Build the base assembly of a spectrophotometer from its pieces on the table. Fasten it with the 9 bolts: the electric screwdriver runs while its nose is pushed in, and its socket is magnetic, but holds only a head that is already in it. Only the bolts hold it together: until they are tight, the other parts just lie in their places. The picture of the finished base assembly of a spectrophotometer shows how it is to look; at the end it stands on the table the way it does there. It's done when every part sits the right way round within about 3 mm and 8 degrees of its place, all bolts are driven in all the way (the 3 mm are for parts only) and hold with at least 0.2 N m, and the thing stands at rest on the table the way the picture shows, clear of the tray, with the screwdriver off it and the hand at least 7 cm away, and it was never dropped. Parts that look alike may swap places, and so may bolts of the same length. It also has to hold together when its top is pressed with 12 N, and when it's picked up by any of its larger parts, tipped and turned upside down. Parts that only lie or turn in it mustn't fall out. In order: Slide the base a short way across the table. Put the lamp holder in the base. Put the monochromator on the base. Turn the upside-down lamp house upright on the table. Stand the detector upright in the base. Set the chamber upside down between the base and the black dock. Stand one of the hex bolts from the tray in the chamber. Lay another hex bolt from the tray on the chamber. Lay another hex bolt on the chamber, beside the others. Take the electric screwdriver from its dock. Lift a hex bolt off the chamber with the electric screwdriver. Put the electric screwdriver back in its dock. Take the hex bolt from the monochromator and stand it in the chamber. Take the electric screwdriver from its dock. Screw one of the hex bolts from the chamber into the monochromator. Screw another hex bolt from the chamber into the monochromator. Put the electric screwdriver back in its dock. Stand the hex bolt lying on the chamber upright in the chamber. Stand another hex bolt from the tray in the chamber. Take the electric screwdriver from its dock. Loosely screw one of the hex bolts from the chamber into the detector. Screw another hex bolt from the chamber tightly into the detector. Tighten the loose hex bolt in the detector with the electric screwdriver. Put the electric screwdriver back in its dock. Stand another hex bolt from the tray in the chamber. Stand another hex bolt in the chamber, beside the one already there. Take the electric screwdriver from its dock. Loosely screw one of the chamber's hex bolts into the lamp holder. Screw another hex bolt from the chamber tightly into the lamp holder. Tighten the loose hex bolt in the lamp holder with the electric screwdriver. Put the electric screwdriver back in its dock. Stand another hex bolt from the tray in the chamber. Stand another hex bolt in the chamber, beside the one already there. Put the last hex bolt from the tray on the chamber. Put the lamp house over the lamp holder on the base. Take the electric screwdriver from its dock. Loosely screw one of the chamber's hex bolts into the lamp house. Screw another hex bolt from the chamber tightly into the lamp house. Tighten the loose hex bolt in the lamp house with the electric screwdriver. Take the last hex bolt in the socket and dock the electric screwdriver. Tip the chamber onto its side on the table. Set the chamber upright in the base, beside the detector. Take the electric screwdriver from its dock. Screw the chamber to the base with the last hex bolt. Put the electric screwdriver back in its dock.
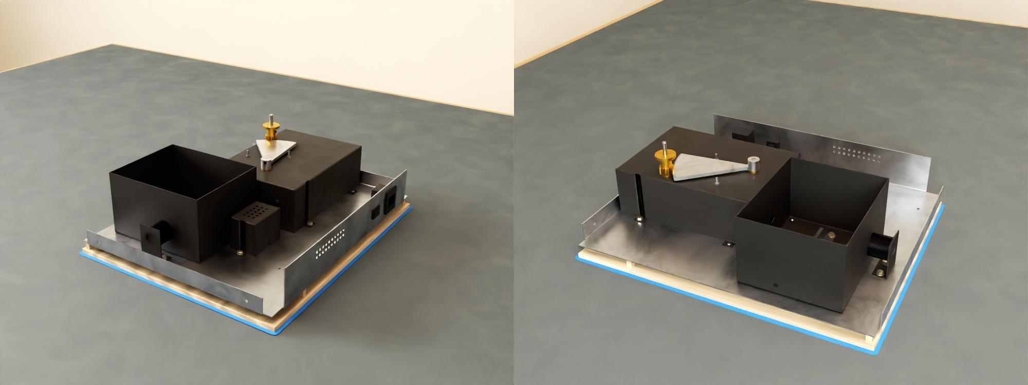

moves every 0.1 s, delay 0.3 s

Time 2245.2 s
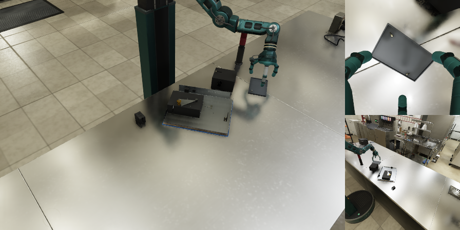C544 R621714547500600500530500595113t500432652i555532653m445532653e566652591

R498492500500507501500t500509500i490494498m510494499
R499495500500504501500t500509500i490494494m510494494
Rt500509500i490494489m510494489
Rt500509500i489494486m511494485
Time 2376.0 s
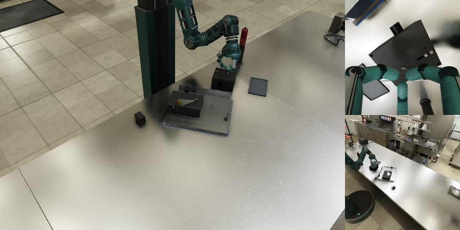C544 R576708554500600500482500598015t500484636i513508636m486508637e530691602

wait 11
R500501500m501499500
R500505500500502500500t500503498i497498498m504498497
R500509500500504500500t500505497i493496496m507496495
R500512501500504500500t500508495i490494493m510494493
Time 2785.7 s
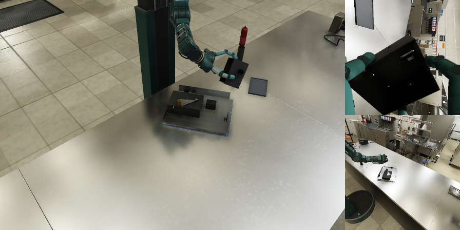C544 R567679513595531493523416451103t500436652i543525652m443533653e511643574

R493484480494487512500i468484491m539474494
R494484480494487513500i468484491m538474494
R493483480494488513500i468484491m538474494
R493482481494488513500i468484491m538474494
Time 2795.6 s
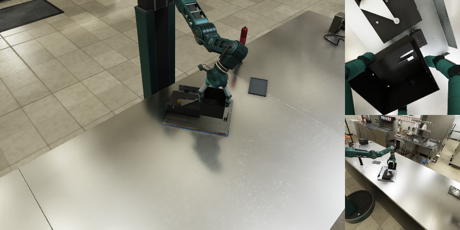C544 R547696482503600509596495526103t500436652i544525653m443533653e538651542

Rt499532497i476494496m532465493
Rt499532497i476494496m532465493
Rt499532497i476494496m532465493
Rt499532497i476494496m532465493
Rt499532497i476494496m532465493
Rt499532497i476494496m532465493
Rt499532497i476494496m532465493
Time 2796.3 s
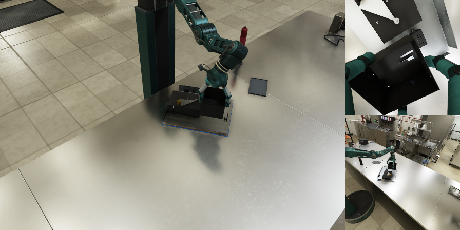C544 R547696482503600509596495526103t500436652i544525653m443533653e538651542

Rt499532497i476494496m532465493
Rt499532497i476494496m532465493
Rt499532497i476494496m532465493
Rt499532498i476494496m532465493
Rt499532497i476494495m532465492
Rt499532497i476494496m532465493
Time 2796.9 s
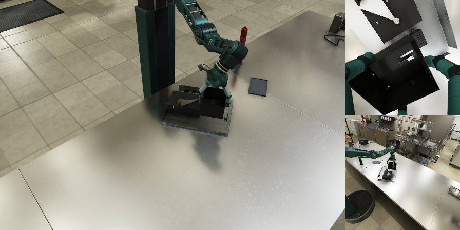C544 R547696482503600509596495526103t500436652i544525653m443533653e538651542

Rt499532497i476494496m532465493
Rt499532497i476494496m532465493
Rt499532497i476494496m532465493
Rt499532497i476495496m532465493
Rt499532497i476495496m532465493
Rt499532497i476495496m532465493
Rt499532497i476495496m532465493
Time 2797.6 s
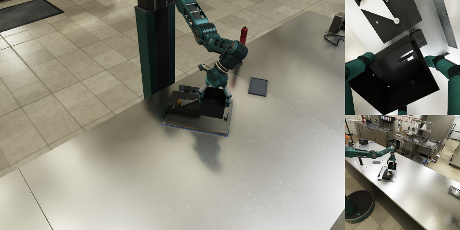C544 R547696482503600509596495526103t500436652i544525653m443533653e538651542

Rt499532497i476495496m532465493
Rt499532497i476495496m532465493
Rt499532497i476495496m532465493
Rt499532497i476495496m532465493
Rt499532497i476495496m532465493
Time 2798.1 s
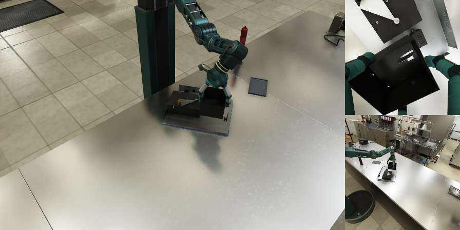C544 R547696482503600509596495526103t500436652i544525653m443533653e538651542

Rt499532497i476495496m532465493
Rt499532497i476495496m532465493
Rt499532497i476495496m532465493
Rt499532497i476495496m532465493
Rt499532497i476495496m532464493
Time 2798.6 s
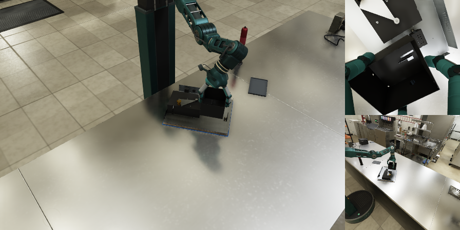C544 R547696482503600509596495526103t500436652i544525653m443533653e538651542

Rt499532497i476495496m532464493
Rt499532497i476495495m532465493
Rt499532497i476495495m532465493
Rt499532497i476495496m532464493
Rt499532497i476495496m532464493
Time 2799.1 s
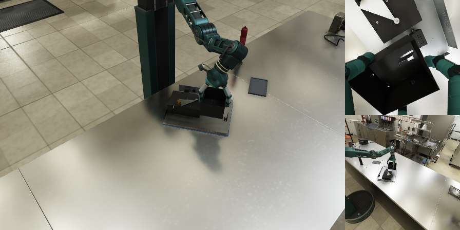C544 R547696482503600509596495526103t500436652i544525652m443533653e538651542

Rt499532497i476495496m532464493
Rt499532497i476495496m532464493
Rt499532497i476496496m532464493
Rt499532497i476496496m532464493
Rt499532497i476496496m532464493
Rt499532497i476496496m532464493
Rt499532497i476496496m532464493
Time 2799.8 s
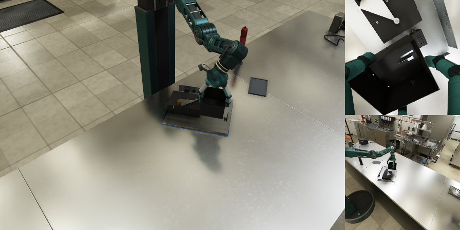C544 R547696482503600509596495526103t500436652i544525652m443533653e538651542

Rt499532497i476496496m532464493
Rt499532497i476496496m532464493
Rt499532497i476496496m532464493
Rt499532497i476496496m532464493
Rt499532497i476496496m532464493
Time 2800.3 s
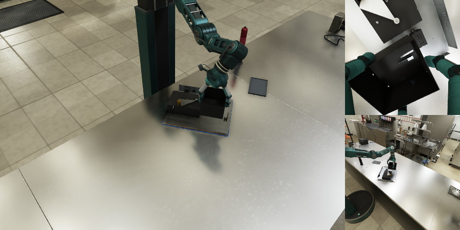C544 R547696482503600509596495526103t500436652i544525652m443533653e538651542

Rt499532497i476496496m532464493
Rt499532497i476496496m532464493
Rt499532497i476496496m532464493
Rt499532497i476496496m532464493
Rt499532497i475496496m532464493
Rt499532497i475496496m532464493
Rt499532497i475496496m532464493
Rt499532497i475496495m532464492
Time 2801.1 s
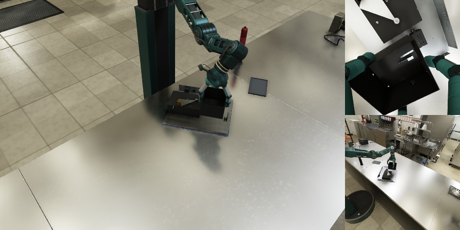C544 R547696482503600509596495526103t500436652i544525652m443533653e538651542

Rt499532497i475496495m532464492
Rt499532497i475496496m532464493
Rt499532497i475496495m532464493
Rt499532497i475496495m532464493
Rt499532497i475497495m532464493
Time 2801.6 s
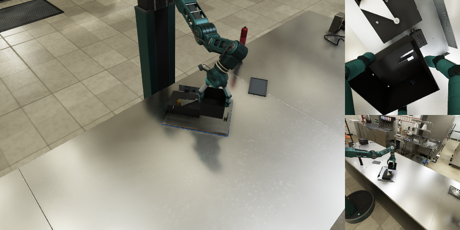C544 R547696482503600509596495526103t500436652i544525652m443533653e538651542

Rt499532497i475497495m532464493
Rt499532497i475497496m532464493
Rt499532497i475497496m532464493
Rt499532497i475497496m532464493
Rt499532497i475497496m532464493
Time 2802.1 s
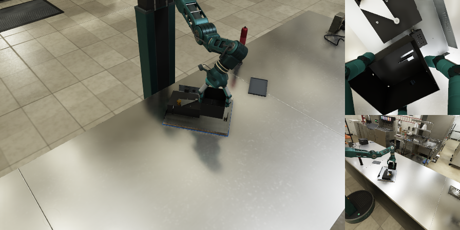C544 R547696482503600509596495526103t500436652i544525652m443533653e538651542

Rt499532497i475497496m532464493
Rt499532497i475497496m532464493
Rt499532497i475497496m532464493
Rt499532497i475497496m532464493
Rt499532497i475497496m532464493
Rt499532497i475497496m532464493
Rt499532497i475497496m532464493
Rt499532497i475497496m532464493
Rt499532497i475497496m532464493
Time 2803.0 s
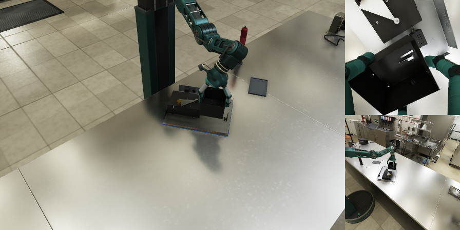C544 R547696482503600509596495526103t500436652i544525652m443533653e538651542

Rt499532497i475497496m532464493
Rt499532497i475497496m532464493
Rt499532497i475497496m532464493
Rt499532497i475497496m532464493
Rt499532497i475497496m532464493
Rt499532497i475497496m532464493
Rt499532497i475497496m532464493
Rt499532497i475497496m532464493
Rt499532497i475498495m532464493
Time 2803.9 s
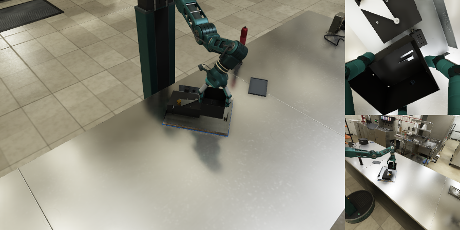C544 R547696482503600509596495526103t500436652i544525652m443533653e538651542

Rt499532497i475498495m532464493
Rt499532497i475498496m532464493
Rt499532497i475498496m532464493
Rt499532497i475498496m532464493
Rt499532497i475498496m532464493
Rt499532497i475498496m532464493
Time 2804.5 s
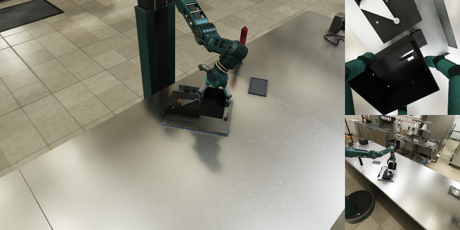C544 R547696482503600509596495526103t500436652i544525652m443533653e538651542

Rt499532497i475498496m532464493
Rt499532497i475498496m532464493
Rt499532497i475498496m532464493
Rt499532497i475498496m532464493
Rt499532497i475498496m532464493
Rt499532497i475498496m532464493
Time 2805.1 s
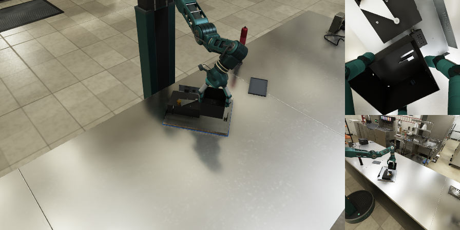C544 R547696482503600509596495526103t500436652i544525652m443533653e538651542

Rt499532497i475498496m532464493
Rt499532497i475498496m532464493
Rt499532497i475498496m532464493
Rt499532497i475498496m532464493
Rt499532497i475498496m532464493
Rt499532497i475498496m532464493
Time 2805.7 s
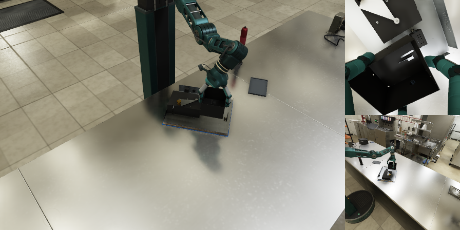C544 R547696482503600509596495526103t500436652i544525652m443533653e538651542

Rt499532497i475498496m532464493
Rt499532497i475498496m532464493
Rt499532497i475498496m532464493
Rt499532497i474498496m532464493
Rt499532497i474499496m532464493
Rt499532497i474499496m532464493
Rt499532497i474499496m532464493
Rt499532497i474499496m532464493
Rt499532497i474499496m532464493
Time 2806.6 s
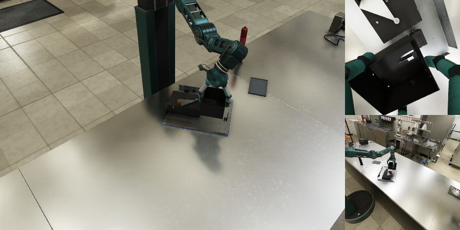C544 R547696482503600509596495526103t500436652i544525652m443533653e538651542

Rt499532497i474499496m532464493
Rt499532497i474499496m532464493
Rt499532497i474499496m532464493
Rt499532497i474499496m532464493
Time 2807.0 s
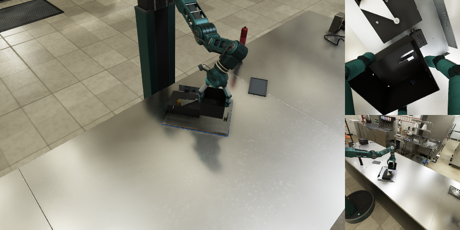C544 R547696482503600509596495526103t500436652i544525652m443533653e538651542

Rt499532497i474499496m532464493
Rt499532497i474499496m532464493
Rt499532497i474499496m532464493
Rt499532497i474499496m532464493
Rt499532497i474499496m532464493
Rt499532497i474499496m532464493
Rt499532497i474499496m532464493
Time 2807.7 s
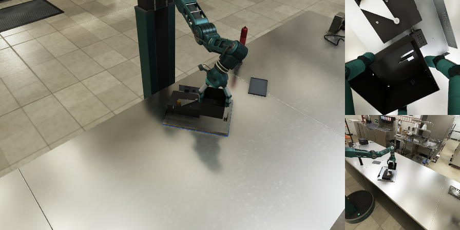C544 R547696482503600509596495526103t500436652i544525652m443533653e538651542

Rt499532497i474499496m532464493
Rt499532497i474499496m532464493
Rt499532497i474499496m532464493
Rt499532497i474499496m532464493
Rt499532497i474499496m532464493
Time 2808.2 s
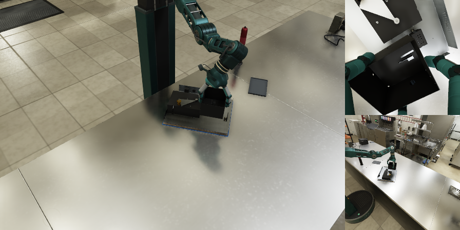C544 R547696482503600509596495526103t500436652i544525652m443533653e538651542

Rt499532497i474499496m532464493
Rt499532497i474499496m532464493
Rt499532497i474500496m532464493
Rt499532497i474500496m532464493
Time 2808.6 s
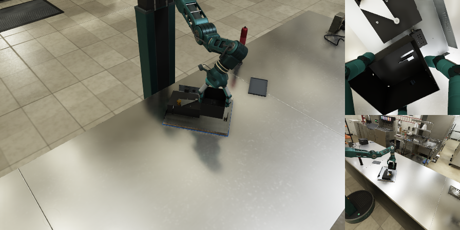C544 R547696482503600509596495526103t500436652i544525652m443533653e538651542

Rt499532497i474500496m532464493
Rt499532497i474500496m532464493
Rt499532497i474500496m532464493
Rt499532497i474500496m532464493
Rt499532497i474500496m532464493
Rt499532497i474500496m532464493
Rt499532497i474500496m532464493
Rt499532497i474500496m532464493
Rt499532497i474500496m532464493
Rt499532497i474500496m532464493
Rt499532497i474500496m532464493
Rt499532497i474500495m532464493
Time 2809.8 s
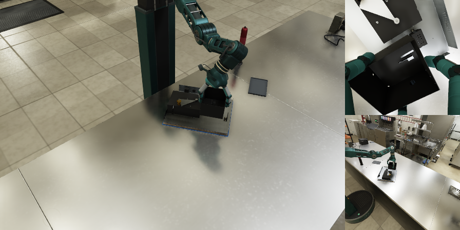C544 R547696482503600509596495526103t500436652i544525652m443533653e538651542

Rt499532497i474500495m532463493
Rt499532497i474500496m532463493
Rt499532497i474500496m531464493
Rt499532497i474500496m531464493
Rt499532497i474500496m532463493
Rt499532497i474500496m532463493
R500500501t499532497i474500496m532463493
R499505505498501499500t499532497i474500496m531464493
R498510507t499532497i474500496m531464493
R498513505499500499500t499532497i474501496m532463493
